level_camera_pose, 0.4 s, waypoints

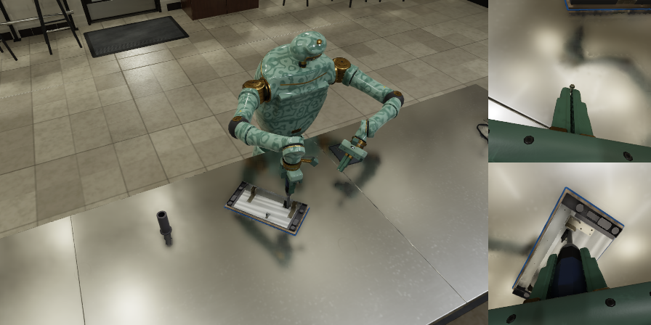R 156 1046 970, 0 100 1, 28 1 -96, 30. L 406 1132 1158, -53 73 -44, -64 0 77, 2. Base. Camera 1192, -2 68 73, 100 2 0
R539761492500600501528501404030 L601783540447573456436500577002 B500500500

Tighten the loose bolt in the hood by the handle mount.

R539763492501600502528502404000 L601783539447573456436500577000
